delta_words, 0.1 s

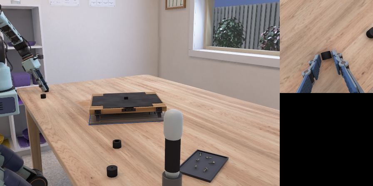R -572 344 1595, 42 91 0, 0 0 -100, 36. Base. Camera 375, 0 24 97, 100 1 0

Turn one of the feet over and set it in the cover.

R left 3 down 1 tipright 9
